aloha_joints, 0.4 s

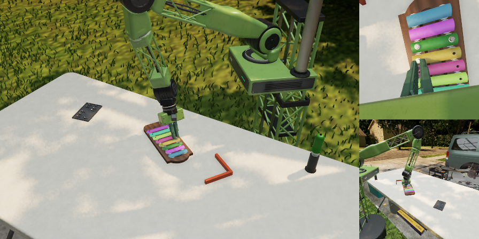R joints -17 62 139 -52 -27 -45, 513 227 23, -15 33 -93, 94 34 -3, 7. Torso joints 791. Base. Camera 732 1566 1123, -14 -80 -59, -99 17 1
[-0.293, 1.079, 2.424, -0.910, -0.475, -0.778, 0.07, 0.791, 0.000, 0.000, 0.000]

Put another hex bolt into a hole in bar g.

[-0.293, 1.081, 2.424, -0.908, -0.476, -0.780, 0.21, 0.791, 0.000, 0.000, 0.000]
